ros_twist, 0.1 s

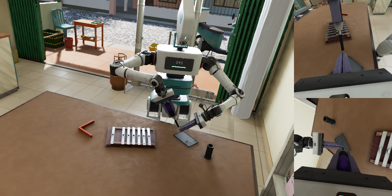R 449 -39 947, 0 50 -87, 1 -87 -50, 30. L 450 35 838, 0 -78 -63, -100 0 0, 2. Base. Camera 1704 -251 1703, -89 3 -46, -2 100 9

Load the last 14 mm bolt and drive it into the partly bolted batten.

right_twist: {linear: {x: 0.003, y: 0.009, z: -0.014}, angular: {x: 0.00, y: 0.00, z: 0.00}}
right_gripper: {position: 0.021}
left_twist: {linear: {x: 0.000, y: 0.000, z: 0.000}, angular: {x: 0.00, y: 0.00, z: 0.00}}
left_gripper: {position: 0.000}
cmd_vel: {linear: {x: 0.000, y: 0.000}, angular: {z: 0.00}}
